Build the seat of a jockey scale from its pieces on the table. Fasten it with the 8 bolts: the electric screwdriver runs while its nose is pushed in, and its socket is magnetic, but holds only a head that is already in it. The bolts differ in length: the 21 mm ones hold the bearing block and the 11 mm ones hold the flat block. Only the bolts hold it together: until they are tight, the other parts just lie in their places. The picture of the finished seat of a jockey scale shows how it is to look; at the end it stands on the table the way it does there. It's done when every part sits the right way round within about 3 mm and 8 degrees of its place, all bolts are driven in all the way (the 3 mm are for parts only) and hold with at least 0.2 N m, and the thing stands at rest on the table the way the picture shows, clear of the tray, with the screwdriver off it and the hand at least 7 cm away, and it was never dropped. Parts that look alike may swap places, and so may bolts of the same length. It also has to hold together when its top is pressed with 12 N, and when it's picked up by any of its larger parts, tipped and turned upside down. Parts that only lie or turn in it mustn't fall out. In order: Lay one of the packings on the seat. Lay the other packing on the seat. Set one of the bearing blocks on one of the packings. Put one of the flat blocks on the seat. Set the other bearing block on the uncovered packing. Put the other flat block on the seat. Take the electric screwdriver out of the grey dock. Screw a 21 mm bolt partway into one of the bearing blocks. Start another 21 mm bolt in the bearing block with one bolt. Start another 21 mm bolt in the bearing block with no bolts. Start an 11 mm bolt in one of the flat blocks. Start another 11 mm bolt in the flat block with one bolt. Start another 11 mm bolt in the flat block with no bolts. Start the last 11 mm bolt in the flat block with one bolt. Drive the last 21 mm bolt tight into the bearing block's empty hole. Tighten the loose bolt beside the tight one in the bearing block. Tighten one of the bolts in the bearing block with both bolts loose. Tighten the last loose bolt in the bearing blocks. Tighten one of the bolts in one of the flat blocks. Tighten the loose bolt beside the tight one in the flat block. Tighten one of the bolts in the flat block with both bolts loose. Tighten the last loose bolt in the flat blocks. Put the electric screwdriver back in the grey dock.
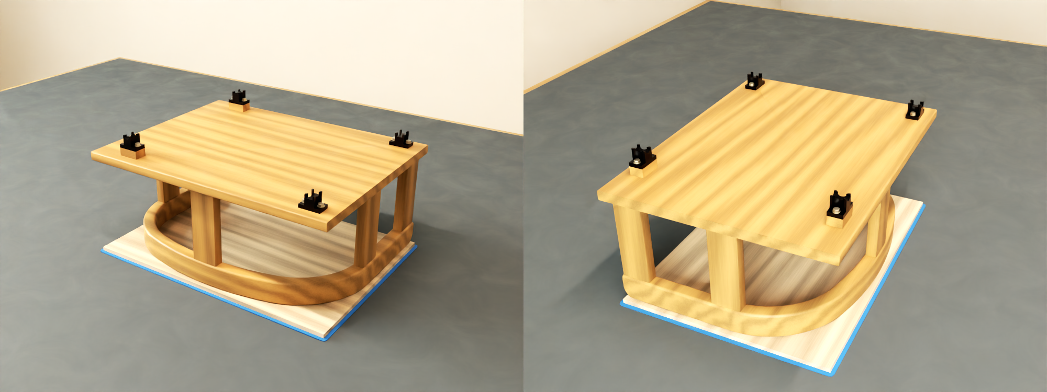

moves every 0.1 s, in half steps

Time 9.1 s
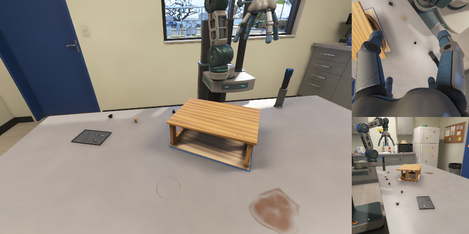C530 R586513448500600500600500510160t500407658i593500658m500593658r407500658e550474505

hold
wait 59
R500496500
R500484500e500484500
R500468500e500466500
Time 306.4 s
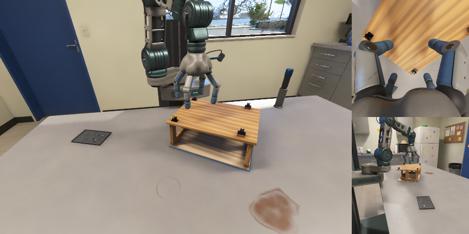C530 R515556390500600499455499411114t500436657i568500658m500569658r432500658e478469448

R593488551t500512500i489500500m500489500r511500500
R591488552t500511500i489500500m500489500r511500500
R589488552t500505500i489500500m500489500r512500500
R589488552i498500500m500498500r502500500
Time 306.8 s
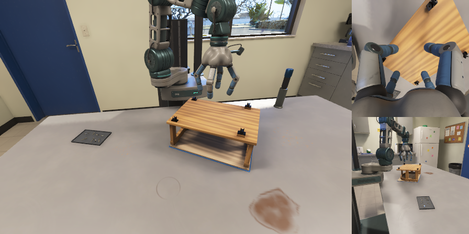C530 R535553401500600499455499411088t500449658i556500658m500556658r445500658e484468448

R589490552t500510498i486500498m500486498r514500498
R589490552t500520496i474500494m500474494r526500494
R587488553t500523494i467500491m500467491r532500491e545510490
R587488553t500493502i505500501m500504501r495500501
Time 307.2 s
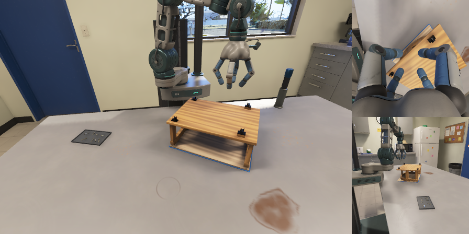C530 R555551412500600499455499411049t500466654i534500654m500534654r467500654e493469446

R586490551
R592492550t500483504
R590492550
R586490551
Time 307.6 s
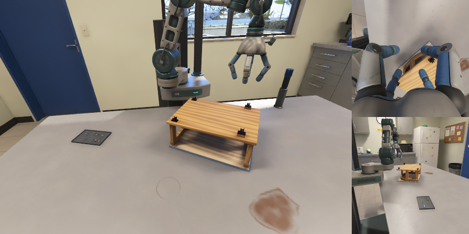C530 R575549423500600500455499411078t500451658i548500657m500548657r452500657e507471445

R588490551i501500500
R589490552
R590486556
R590486556
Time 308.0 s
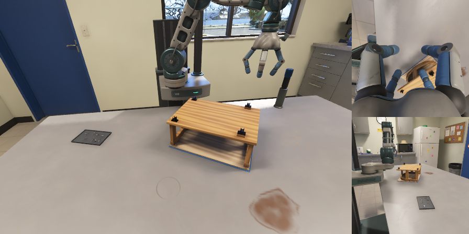C530 R594546435500600500455500411080t500450658i549500657m500549658r451500657e523474446

R591488554
R593490551
R593488551
R590488550
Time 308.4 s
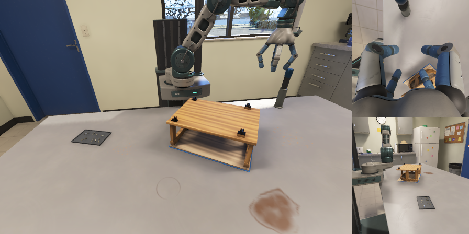C530 R614543446500600500455500411080t500450658i549500657m500549658r451500657e542479450

R588490551
R587492553
R587492553
R582494548e585530537
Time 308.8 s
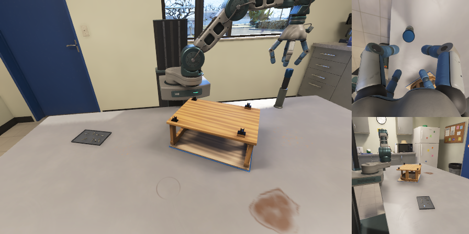C530 R634541457500600500455500411080t500450658i549500657m500549658r451500657e562485458

R564502538
R542506524
R522504511
hold
